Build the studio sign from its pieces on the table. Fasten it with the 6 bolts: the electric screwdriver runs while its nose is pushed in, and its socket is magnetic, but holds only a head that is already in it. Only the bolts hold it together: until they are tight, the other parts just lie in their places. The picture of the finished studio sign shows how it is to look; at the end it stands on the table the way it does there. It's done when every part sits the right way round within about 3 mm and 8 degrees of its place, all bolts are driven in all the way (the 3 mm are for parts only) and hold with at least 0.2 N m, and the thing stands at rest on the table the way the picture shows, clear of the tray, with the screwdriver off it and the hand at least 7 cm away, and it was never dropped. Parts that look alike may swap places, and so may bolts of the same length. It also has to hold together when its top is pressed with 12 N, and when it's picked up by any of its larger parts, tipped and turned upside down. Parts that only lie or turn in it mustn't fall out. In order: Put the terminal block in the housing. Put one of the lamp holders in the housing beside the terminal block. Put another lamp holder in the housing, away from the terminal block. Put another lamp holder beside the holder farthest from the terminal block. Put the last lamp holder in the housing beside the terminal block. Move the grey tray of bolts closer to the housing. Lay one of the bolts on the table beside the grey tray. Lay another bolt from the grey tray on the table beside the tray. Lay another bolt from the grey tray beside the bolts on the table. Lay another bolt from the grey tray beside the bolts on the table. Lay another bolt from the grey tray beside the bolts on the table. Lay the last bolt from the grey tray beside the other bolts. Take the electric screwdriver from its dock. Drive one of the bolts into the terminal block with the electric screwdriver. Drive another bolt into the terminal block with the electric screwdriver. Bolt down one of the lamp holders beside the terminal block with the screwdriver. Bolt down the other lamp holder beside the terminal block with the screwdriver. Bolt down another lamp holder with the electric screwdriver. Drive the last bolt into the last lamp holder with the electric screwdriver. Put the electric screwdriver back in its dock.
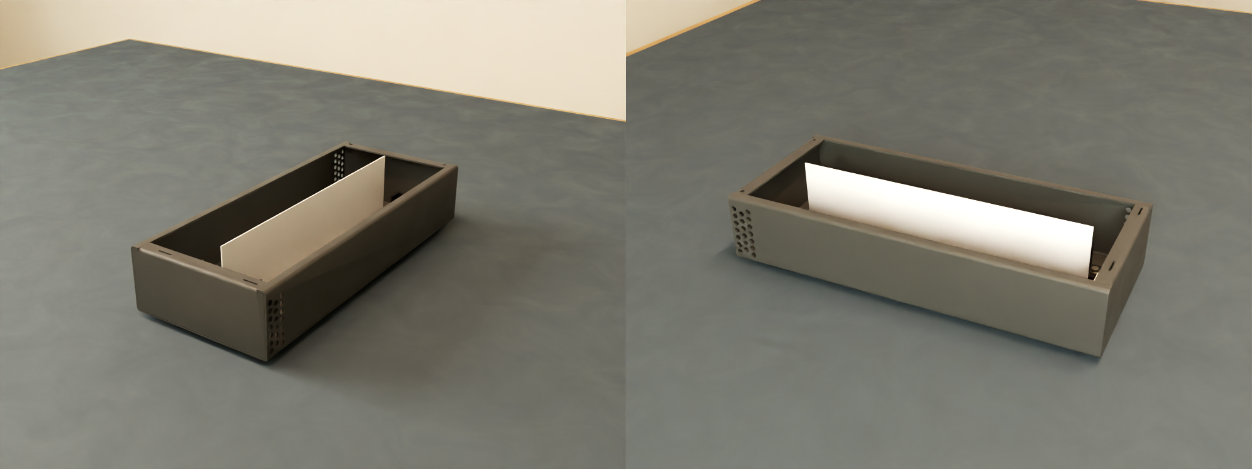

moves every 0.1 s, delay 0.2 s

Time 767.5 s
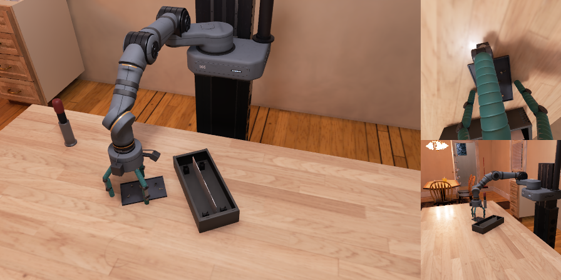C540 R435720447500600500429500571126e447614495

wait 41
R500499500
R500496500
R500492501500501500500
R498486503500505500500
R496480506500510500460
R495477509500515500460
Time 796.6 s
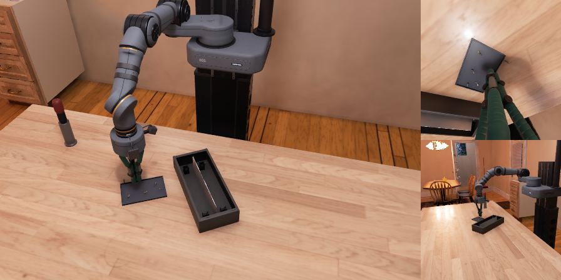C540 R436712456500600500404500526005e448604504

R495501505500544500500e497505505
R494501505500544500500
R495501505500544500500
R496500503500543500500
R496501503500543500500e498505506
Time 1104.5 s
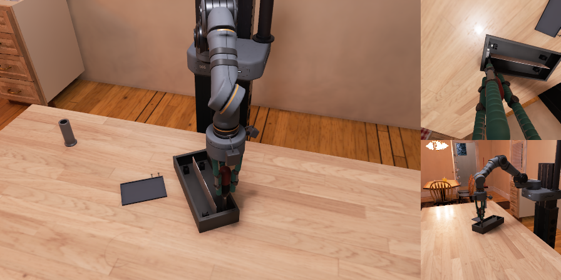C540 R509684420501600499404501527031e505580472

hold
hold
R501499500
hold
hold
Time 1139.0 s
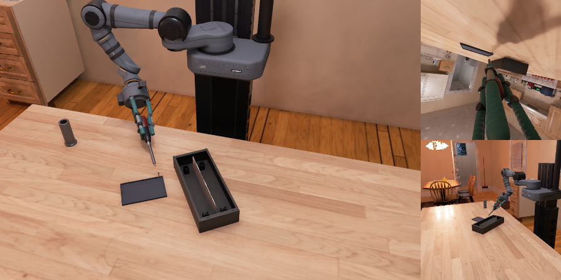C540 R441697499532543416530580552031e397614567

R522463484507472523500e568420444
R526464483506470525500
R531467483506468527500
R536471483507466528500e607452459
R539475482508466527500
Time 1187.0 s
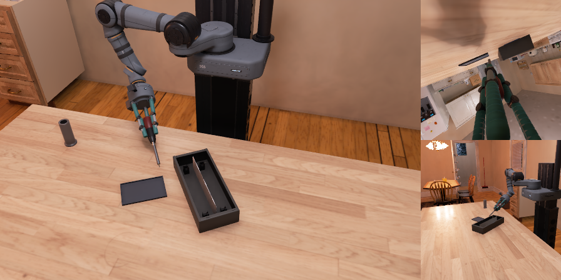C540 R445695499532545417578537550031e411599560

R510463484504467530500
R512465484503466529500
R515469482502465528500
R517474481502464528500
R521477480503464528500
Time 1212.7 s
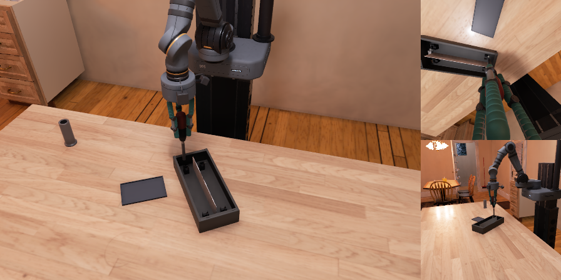C540 R476672471500600498404501527031e491553507

R479474507
R466478511
R457483514
R452486516
R450489517
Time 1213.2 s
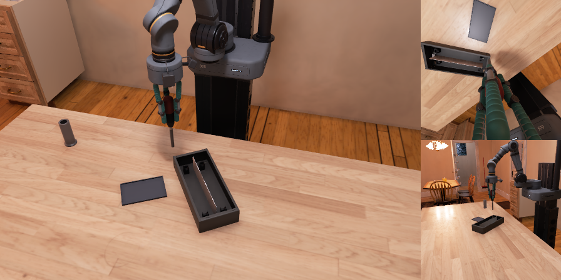C540 R462660476500600498404501527031e487551517

R449493518
R448496519
R448494520
R448492520
R447492519
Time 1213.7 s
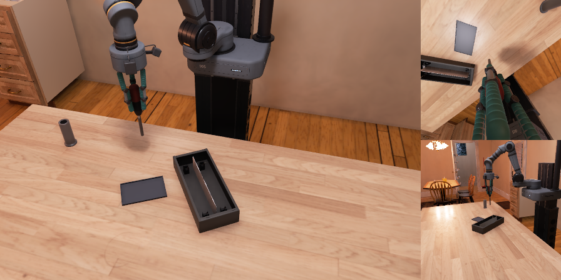C540 R435656485501600499404501527031e471552521

R446495519
R447497520
R448499520
R448499519
R448499518
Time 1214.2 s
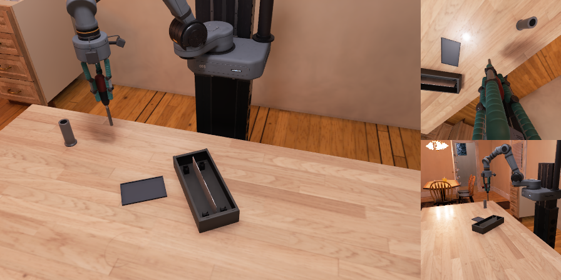C540 R406654496501600499404501527031e452556524

R449500518
R450502518
R450505518
R451507517
R456506516
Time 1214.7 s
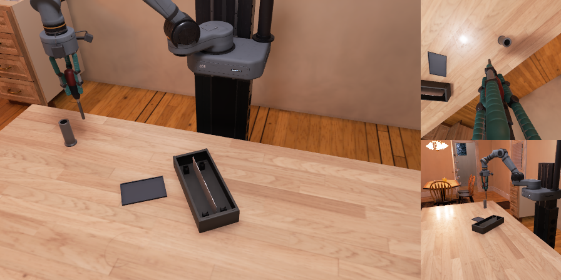C540 R379655506501600499404501527031e431565528

R463505515
R474503510
R483502506
R492500501
R498499500
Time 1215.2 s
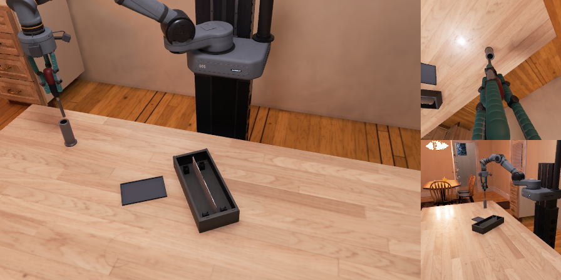C540 R362657512501600499404501527031e418575532

hold
hold
hold
hold
hold
hold
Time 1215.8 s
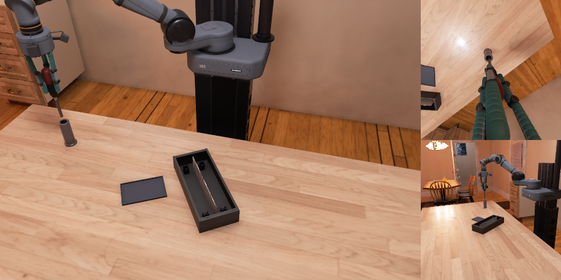C540 R361658513500600499404500527031e416576532

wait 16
R500500500
R500502500
R500506500
R501510499
R501515499
R501519500
R500523500
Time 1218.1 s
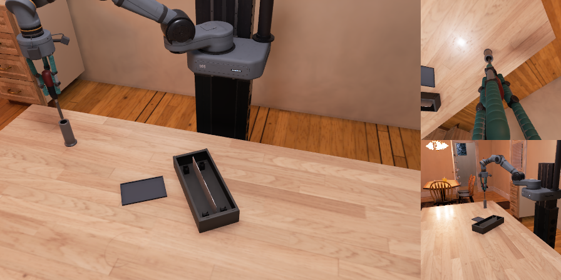C540 R361661512500600499404501527031e416577532

R500525500
R501527499
R501525500
R501523501
R500520501
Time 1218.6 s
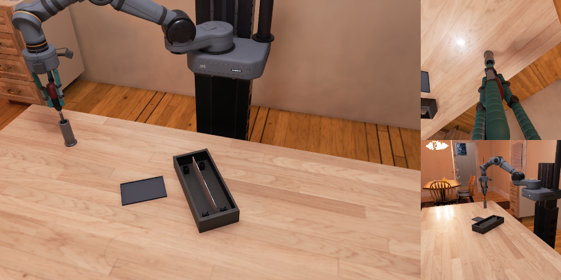C540 R361675512500600499404501527031e414582530

R500516501
R500510501
R500505501
R500502501
hold
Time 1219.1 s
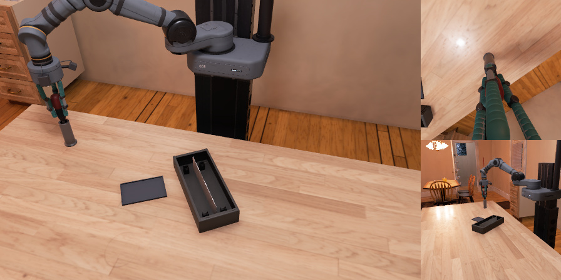C540 R361684513500600499404501527031e412585529

hold
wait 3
R500500500
R500502499
R500503499
R501504499
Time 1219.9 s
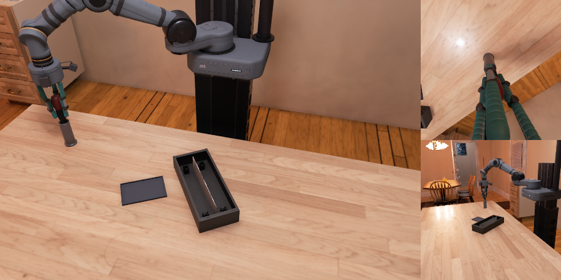C540 R361685513500600499404501527031e412585529

R501504500
R501504500
R500505500
R500505501
R500504501
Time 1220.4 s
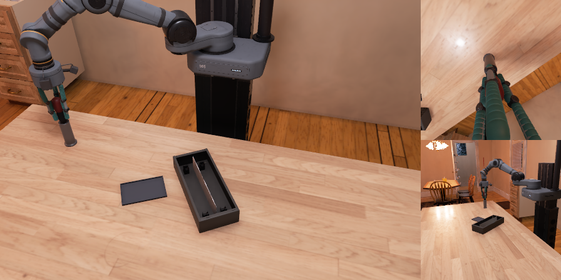C540 R361687512500600499404501527031e411587529

R501504501
R500499501
hold
hold
hold
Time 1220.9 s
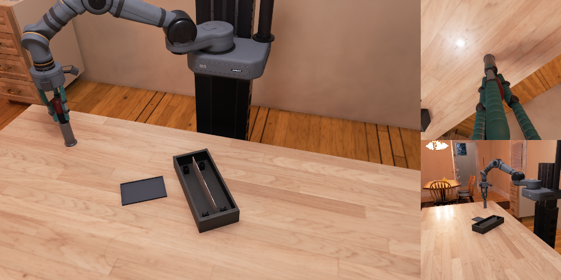C540 R361688512500600498404500527031e411587529

hold
hold
hold
R501500501500500500528
hold
hold
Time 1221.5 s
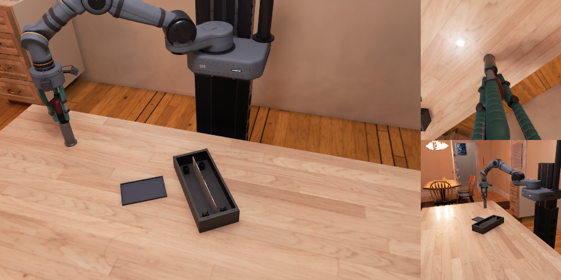C540 R361688513500600498404501527034e411587529

hold
hold
hold
R500499500
R500496500
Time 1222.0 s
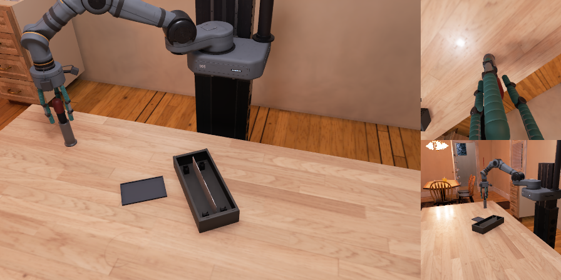C540 R361688513500600498404501527060e411586529

R499491499501500500540
R499483499
R499476500500500500500
R500469501
R501464501
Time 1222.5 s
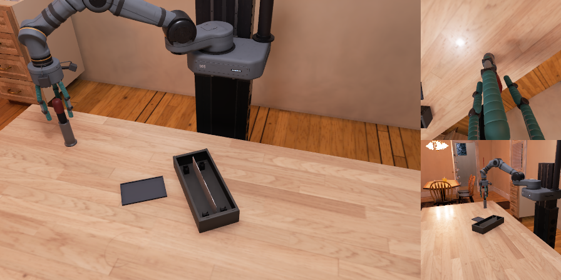C540 R361681512500600499404500527079e413584530

R500462501
R500462501
R500466500
R501472499
R501481499
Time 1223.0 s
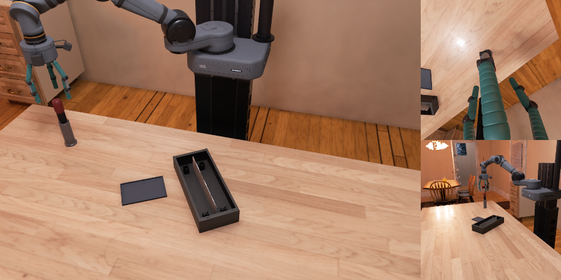C540 R361661513500600499404500527100e416577532

R501488499
R500495500
hold
hold
hold
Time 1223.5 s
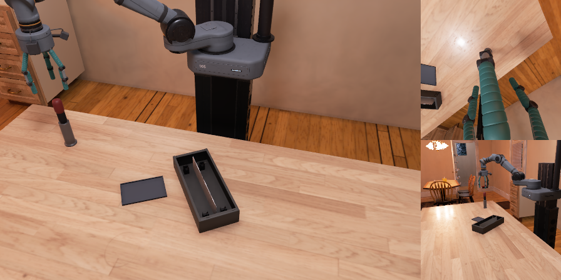C540 R361655513500600499404500527100e417576532

hold
hold
hold
hold
hold
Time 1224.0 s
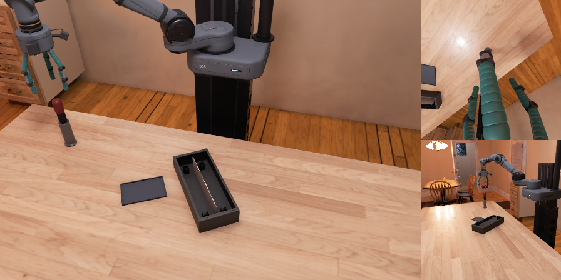C540 R361656513500600499404500527100e417576532

hold
hold
hold
hold
hold
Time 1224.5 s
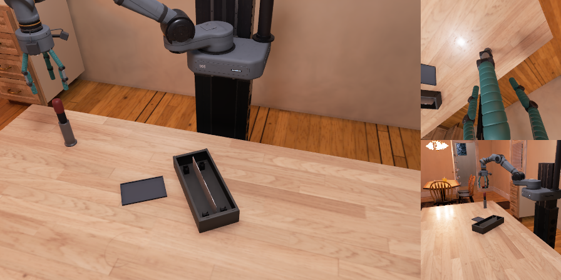C540 R361656513500600499404500527100e417576532

done
